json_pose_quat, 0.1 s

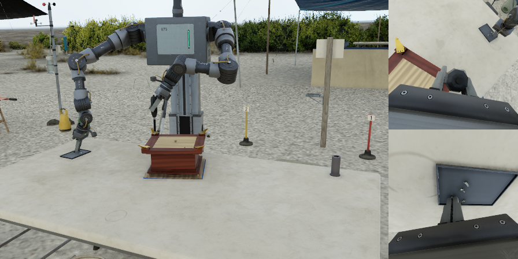R 337 -559 18, 0 -34 -94, 100 -1 0, 2. L 438 -67 288, 25 -53 -81, -91 -43 0, 31. Base. Camera 2355 507 698, -95 -18 -26, -18 98 -2
{"right": {"position": [0.337, -0.559, 0.018], "rotation": [0.122, 0.698, 0.694, -0.123], "gripper": 0.002}, "left": {"position": [0.438, -0.067, 0.288], "rotation": [0.164, 0.803, -0.511, 0.261], "gripper": 0.031}, "base": [0.000, 0.000, 0.000]}

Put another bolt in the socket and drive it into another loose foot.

{"right": {"position": [0.337, -0.559, 0.017], "rotation": [0.123, 0.699, 0.694, -0.123], "gripper": 0.000}, "left": {"position": [0.437, -0.069, 0.286], "rotation": [0.163, 0.803, -0.511, 0.259], "gripper": 0.000}}
